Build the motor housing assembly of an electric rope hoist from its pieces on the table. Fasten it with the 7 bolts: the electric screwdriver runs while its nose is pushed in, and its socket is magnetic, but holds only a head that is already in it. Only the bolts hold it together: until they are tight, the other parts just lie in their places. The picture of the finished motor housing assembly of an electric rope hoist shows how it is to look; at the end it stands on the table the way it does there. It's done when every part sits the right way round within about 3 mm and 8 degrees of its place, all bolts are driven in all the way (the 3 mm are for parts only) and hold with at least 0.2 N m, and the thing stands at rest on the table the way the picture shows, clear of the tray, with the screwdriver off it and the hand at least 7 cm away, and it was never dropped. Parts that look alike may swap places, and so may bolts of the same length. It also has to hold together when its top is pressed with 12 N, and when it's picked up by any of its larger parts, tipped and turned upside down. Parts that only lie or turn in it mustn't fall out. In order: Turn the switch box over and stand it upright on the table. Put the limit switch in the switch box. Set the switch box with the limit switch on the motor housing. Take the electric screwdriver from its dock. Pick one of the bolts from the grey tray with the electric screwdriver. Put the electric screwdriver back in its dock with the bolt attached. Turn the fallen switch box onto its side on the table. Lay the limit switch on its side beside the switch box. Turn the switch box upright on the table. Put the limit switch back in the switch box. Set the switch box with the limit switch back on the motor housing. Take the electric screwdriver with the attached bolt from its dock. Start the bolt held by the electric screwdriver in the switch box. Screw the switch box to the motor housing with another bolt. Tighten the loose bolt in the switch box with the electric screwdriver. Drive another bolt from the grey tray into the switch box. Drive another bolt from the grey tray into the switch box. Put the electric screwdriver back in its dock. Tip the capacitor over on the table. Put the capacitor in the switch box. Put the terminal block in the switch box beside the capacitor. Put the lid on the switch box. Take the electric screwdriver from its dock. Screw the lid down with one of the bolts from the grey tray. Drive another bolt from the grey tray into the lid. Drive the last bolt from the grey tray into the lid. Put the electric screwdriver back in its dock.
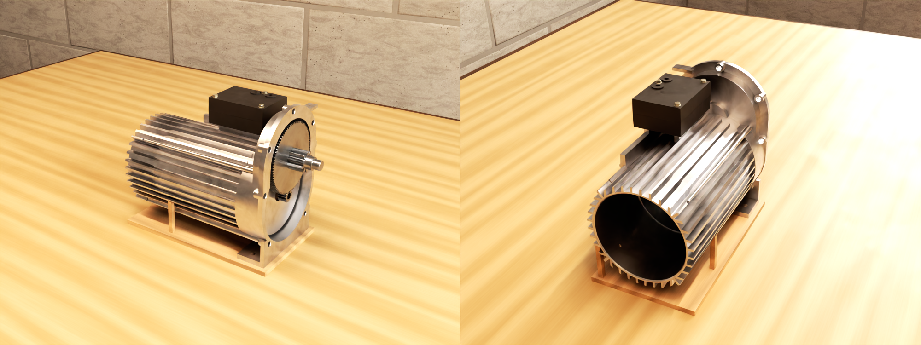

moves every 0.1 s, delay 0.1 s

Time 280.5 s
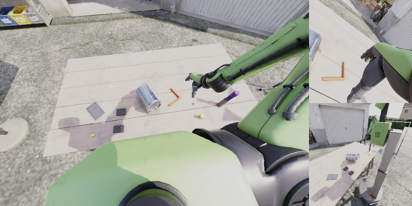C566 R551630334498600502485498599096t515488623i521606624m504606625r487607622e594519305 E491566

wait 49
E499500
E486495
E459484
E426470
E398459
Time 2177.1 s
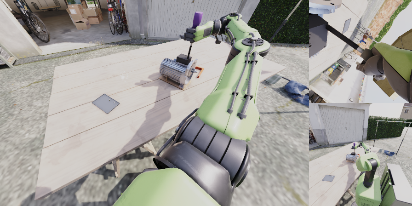C550 R539549413423514562440514422000t522560620i515563624m506539572r491534564e573541333 E452550

hold
hold
hold
hold
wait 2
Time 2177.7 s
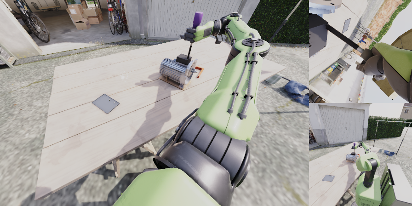C550 R539549413423513562440514422000t522560620i515563624m506539572r491534564e573541333 E452550

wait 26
R500502501
R499504501
R499506501
R499506501
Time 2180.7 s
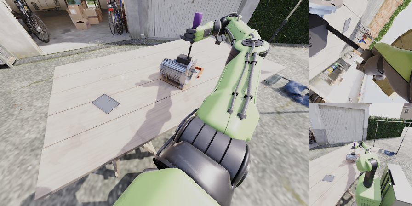C550 R539550413423514562439514422000t522560620i515563624m506539572r491534564e573541334 E452550

R500505501
hold
hold
hold
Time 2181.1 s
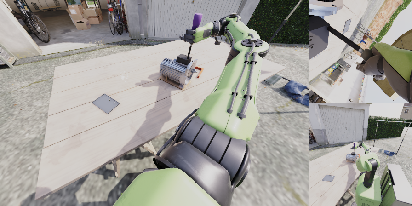C550 R539551413423514562440514421000t522560620i515563624m506539572r491534564e573541334 E452550

hold
hold
R501504501
hold
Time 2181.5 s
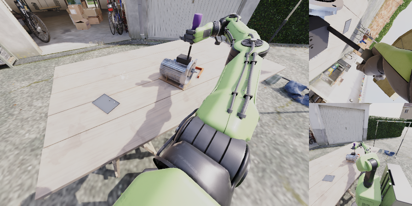C550 R539551413423514562440514421000t522560620i515563624m506539572r491534564e573541334 E452550

hold
hold
hold
hold
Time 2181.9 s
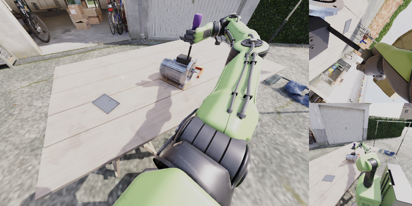C550 R539551413423514562440514421000t522560620i515563624m506539572r491534564e573542334 E452550

R499503501
hold
R500503501
hold
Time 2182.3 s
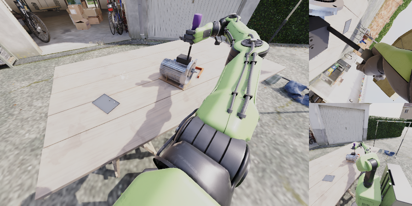C550 R539551413423514562440514421000t522560620i515563624m506539572r491534564e573542334 E452550

hold
hold
hold
hold
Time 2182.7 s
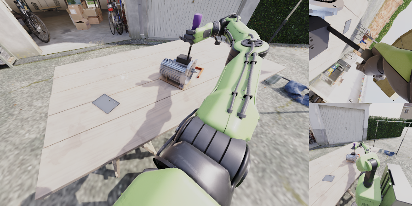C550 R539551413423514562440514421000t522560619i515563624m506539572r491535565e573542334 E452550

R500503502
R500502502
R500500502
R500499501
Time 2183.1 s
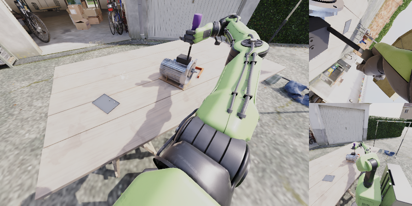C550 R539551413422514562440514421000t522560619i515563624m506539572r491534565e573542334 E452550

R500499501
R500499500
hold
hold
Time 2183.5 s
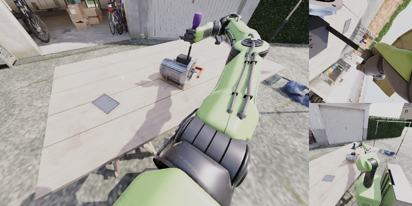C550 R539550413422514562440514421000t522560619i515563624m506539572r491534565e573541334 E452550

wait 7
R500499500
R501498500500500501500
R501496499
R500495499
R500493499
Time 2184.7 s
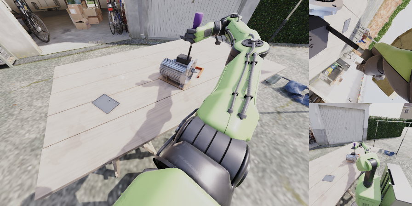C550 R540550412422513562440513421000t522560619i515563624m506539572r491534565e573542333 E452550

R500493498
R500494499
R500493500
R500490500500501499500e500495500
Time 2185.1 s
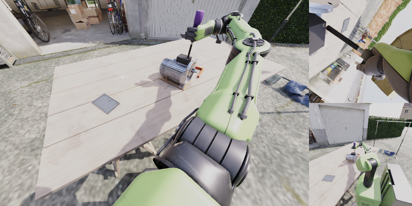C550 R540548412422513562440513421000t522560619i515563624m506539572r491534565e573541333 E452550

R500489499t497521487
R500490499
R500492500
Re500499500
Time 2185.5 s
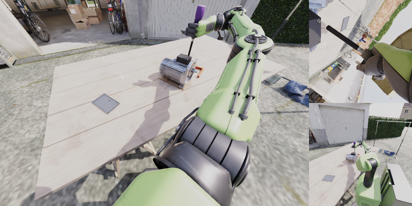C550 R540544412423513563439514422000t522560620i515563624m506539572r491534565e573538333 E452550

Re500503500
R499501499e500506499
hold
hold
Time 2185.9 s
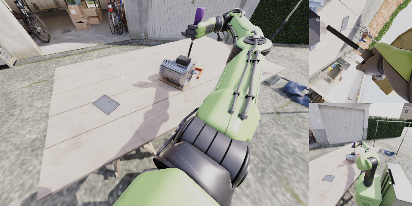C550 R540545413423513563439514422000t522560620i515563624m506539572r491534565e573539333 E452550

R500497499500500500500
hold
hold
hold
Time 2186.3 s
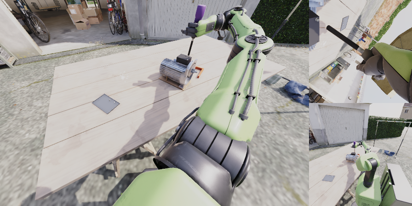C550 R540544413423512563439514422000t522560620i515563624m506539572r491534565e573539333 E452550

hold
hold
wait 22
R499494499
R499487499e500488500
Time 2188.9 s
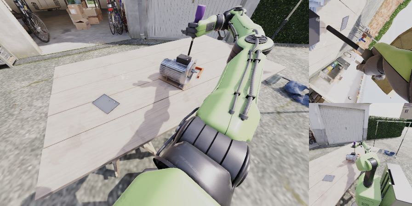C550 R540544413423512563439513422000t522560620i515563624m506539572r491534565e573539333 E452550

R500479499e500479500
R500474499e500473500
R500473499e500472500
R500473500e500471500
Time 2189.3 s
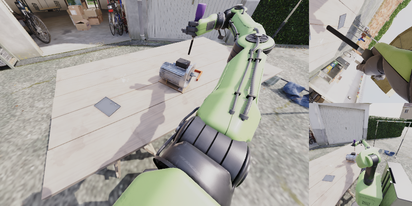C550 R540542413423512563438514422000t522560620i515563624m506539572r491534565e573539333 E452550

R500476500e500473501
R500481500e500478501
R499490499
hold
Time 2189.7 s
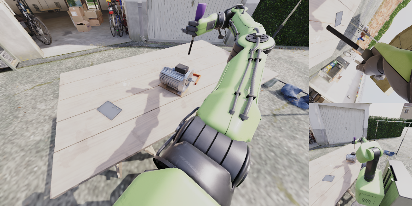C550 R540542413423512563438514423000t522560620i515563624m506539572r491534565e573539333 E452550

Rt496521486
R500498500
Ri506469485
Rt496521487
R500498499
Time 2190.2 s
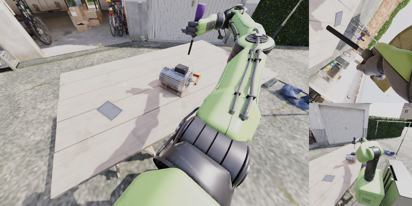C550 R540542413423512563438514422000t522561619i515563625m506539572r491534565e573538333 E452550

R500494499
R500487499
R499480498e500482500
R499475499e500476500
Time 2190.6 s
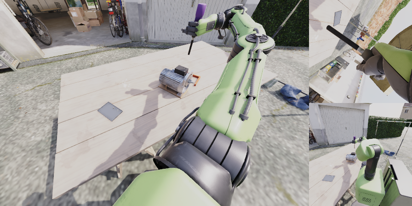C550 R540542412423512563438514422000t522560620i515563625m506539572r491534565e573538333 E452550

R499471499e500470500
R500473499e500471501
R500475500e500473501
R500482500e500478501
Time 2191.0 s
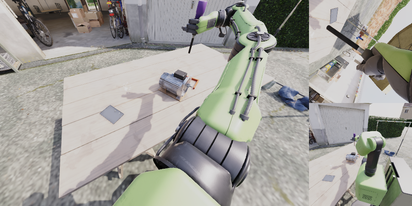C550 R540540412424512563438514423000t522560620i515563625m506539572r491534565e573538333 E452550

R500490500
hold
hold
hold
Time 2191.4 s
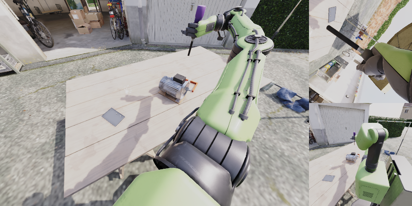C550 R540544413423512563439513422000t522560620i515563625m506539572r491534565e573539333 E452550

hold
hold
R499497499
R500493499
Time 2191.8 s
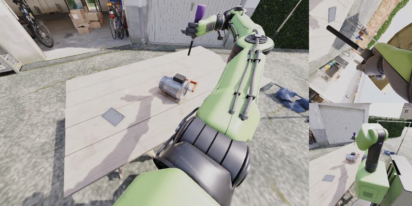C550 R540543413423512563439514422000t522560620i515563625m506539572r491534565e573539333 E452550

R500486499e500486500
R499478499e500477500
R499473499e500471500
R500472499e500470501
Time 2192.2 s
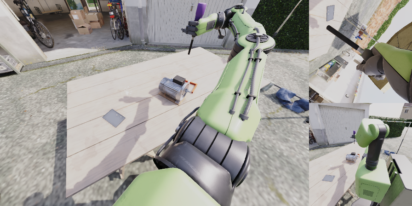C550 R540542412423512563438514422000t522560620i515563625m506539572r491534565e573539333 E452550

R500473500e500470501
R500477500e500473501
R500483500e500479501
R500492499
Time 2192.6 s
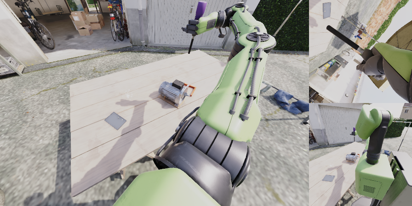C550 R540541412424512563438514423000t522560620i515563624m506539572r491534565e573538333 E452550

hold
hold
hold
hold
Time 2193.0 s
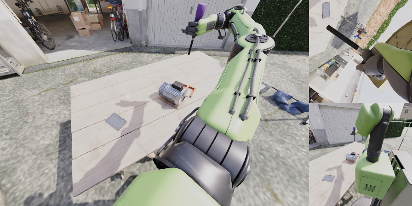C550 R540543412423512563438513422000t522560620i515563624m506539572r491534565e573538333 E452550

hold
R499496499
R499491499
R499483499
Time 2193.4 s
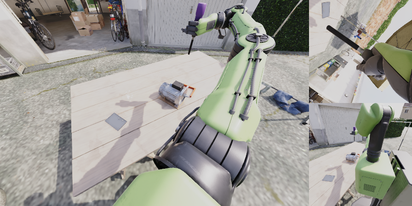C550 R540542412423512563438514422000t522560620i515563625m506539572r491534565e573538333 E452550

R500477499e500477500
R500473498e500475500
R500472499e500473500
R499473500e500473500
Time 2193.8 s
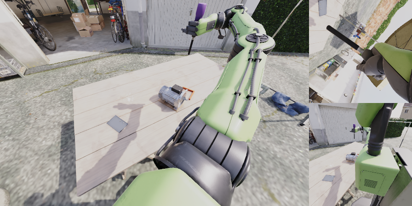C550 R540542412423512563438514422000t522560620i515563624m506539572r491534565e573539333 E452550

R499478500e500477500
R500485499
hold
hold
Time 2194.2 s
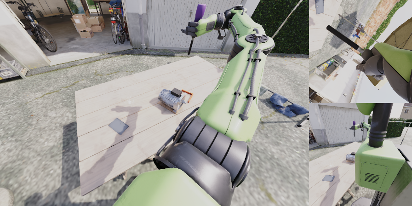C550 R540543412423512563439514422000t522560620i515563625m506539572r491534565e573539333 E452550

hold
hold
hold
hold
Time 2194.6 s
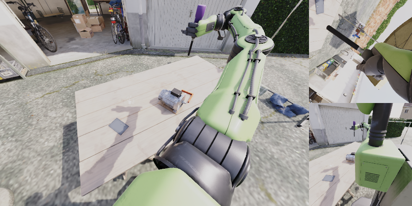C550 R540544412423512563439513422000t522560620i515563625m506539572r491534565e573539333 E452550

R498498499 B500500504
R491499500499499499500 B500500515
R478499500499498499500 B500500529
R465499500500497499500 B500500543
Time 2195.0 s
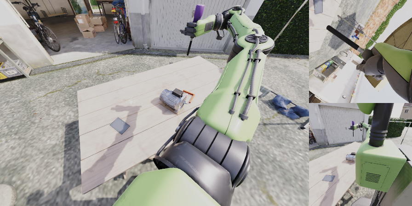C550 R537543413423513562439513422000t522560620i515563624m506539572r491534565e574538332 E452550

R459500498500496499500 B500500554
R462500496500496500500 B500500563
R470499495500497500500 B500500569
R479499495500498500500 B500500572
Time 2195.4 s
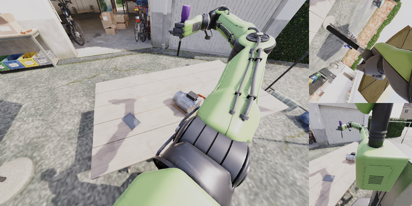C550 R522544412419512558444514418000t522560620i515563624m506539572r491534565e576537331 E452550

R487499496 B500500571
B500500567
R504499499 B500500561
R513499500 B500500552
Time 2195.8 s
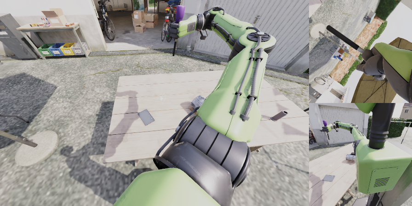C550 R517544411419512557445514418000t522560620i515563625m506539572r491534565e576537331 E452550

R521498502500502500500 B500500541
R528498502499503500500 B500500527
R535498502499503499500 B500500513
R538498500499504499500
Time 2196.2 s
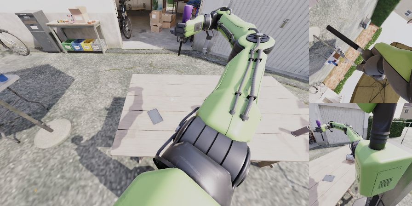C550 R527544412420512559442513419000t522560620i515563625m506539572r491534565e574538332 E452550

R534497499499503500500
R522498498500503500500e500501500
R509499498
R502499499
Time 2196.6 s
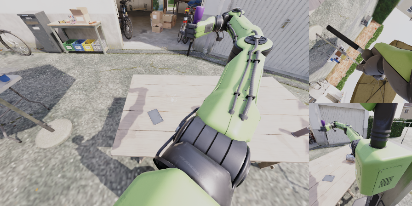C550 R539544413423512563439513422000t522560620i515563625m506539572r491534565e573538333 E452550

hold
R500499498499500499500
R500499498
hold
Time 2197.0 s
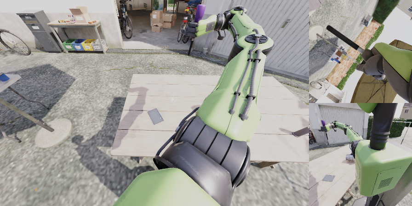C550 R540543413423513563439513422000t522560620i515563625m506539572r491534565e573539333 E452550

hold
hold
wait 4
R499502500
R496512503500501500500
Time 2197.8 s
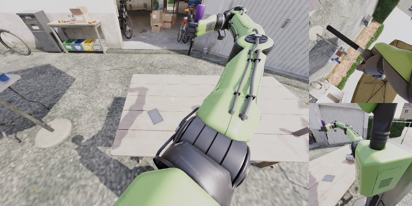C550 R540544413423513563439513422000t522560620i515563624m506539572r491534565e573538333 E452550

R493523506500501501500
R491534508499502502500
R490542509499503502500
R490544508500503502500
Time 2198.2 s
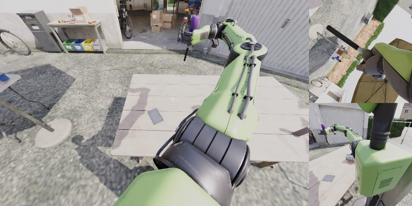C550 R537556416424511565436512424000t522560620i515563624m506539572r491534565e574544333 E452550

R490543506500503502500
R489543503500504502500
R489544502500504501500
R489544500500504501500
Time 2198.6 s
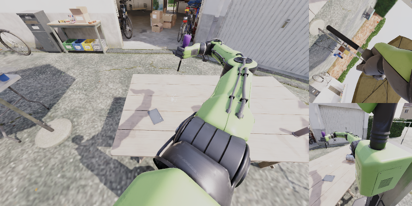C550 R532575419428507569432510427000t522560620i515563625m506539572r491534565e575555333 E452550

R489544499499504501500t495522486
R488543497499505500500
R488542495500504500500
R489543493500504500500
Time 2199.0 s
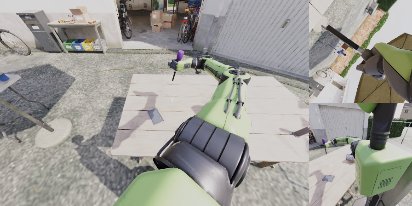C550 R527595418432506573427508432000t522560620i515563625m506539572r491534565e576567330 E452550

R489543491499505499500
R489543489499504499500
R488543486499504499500
R488541485499505499500
